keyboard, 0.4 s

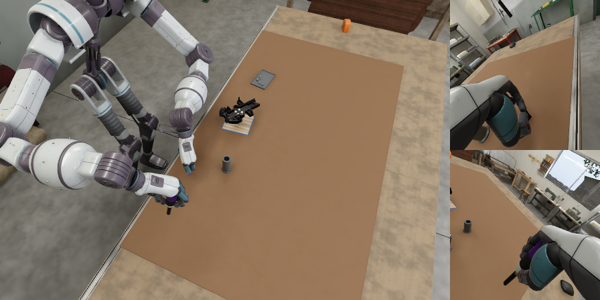R -187 941 486, 1 100 0, 100 -1 1, 25, tips 22 37 152, 34 82 154, 9 83 153. L -175 1234 803, 0 100 0, -33 0 94, 0, tips 25 -47 132, 28 -70 135, 9 -56 78. Base. Camera 2033, 0 80 59, 100 0 0

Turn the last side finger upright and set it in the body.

R> x15 thumb 1 1 0 L> d8 r52 w21 q1 thumb 0 1 0
